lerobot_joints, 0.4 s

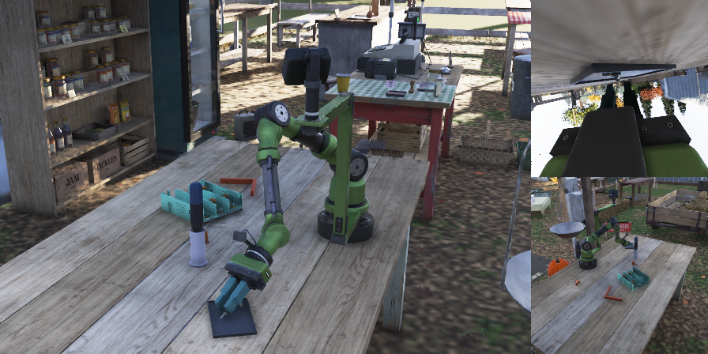R joints -47 53 36 110 30 -49 154, 152 563 33, 26 83 -49, -95 30 0, 17. Camera -346 1702 771, 32 -89 -33, -94 -34 1
{"j1.pos": -47.0, "j2.pos": 53.1, "j3.pos": 35.8, "j4.pos": 110.3, "j5.pos": 30.1, "j6.pos": -48.9, "j7.pos": 153.9, "grip.pos": 18}

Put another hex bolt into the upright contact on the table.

{"j1.pos": -47.0, "j2.pos": 55.0, "j3.pos": 35.8, "j4.pos": 109.9, "j5.pos": 29.3, "j6.pos": -50.2, "j7.pos": 154.4, "grip.pos": 18}
